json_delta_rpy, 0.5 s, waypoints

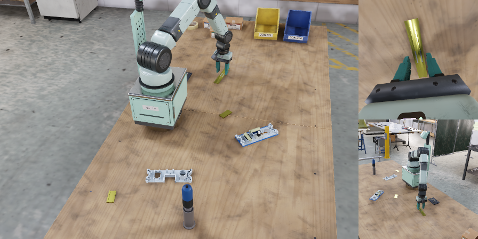R 218 444 38, 0 0 -100, -98 21 0, 42. Camera 522 -1309 1183, -24 72 -65, 96 27 -5

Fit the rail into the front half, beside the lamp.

{"arm": {"position": {"x": -0.6, "y": 3.0, "z": -22.2}, "rotation": {"roll": 0.1, "pitch": 0.0, "yaw": 0.6}}}
